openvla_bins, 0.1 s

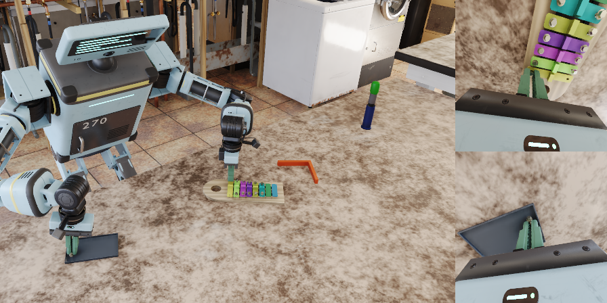R -451 284 1225, -18 85 50, -98 -9 -20, 4. L 12 91 1523, -3 85 53, -5 53 -85, 7. Base. Camera 915, 3 -85 -53

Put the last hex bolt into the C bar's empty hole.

128 128 128 128 128 128 0 128 127 128 128 128 128 49 128 128 128
